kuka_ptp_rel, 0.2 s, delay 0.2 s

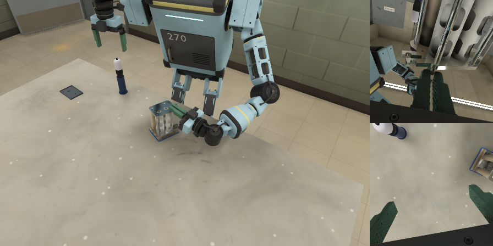R joints 1 138 34 127 -50 68 -128, 358 -243 360, 0 0 -100, 0 100 0, 110. L joints 51 30 -49 80 -32 74 80, 420 50 160, -26 -94 22, 96 -27 -4, 6. Torso joints 452. Base. Camera 1202 392 853, -69 -25 -67, -35 94 0

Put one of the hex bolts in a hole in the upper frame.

L: PTP_REL {A1 0.11, A2 -0.30, A3 -0.09, A4 -0.50, A5 -0.07, A6 0.14, A7 -0.15}
L: GRIP(0.0)
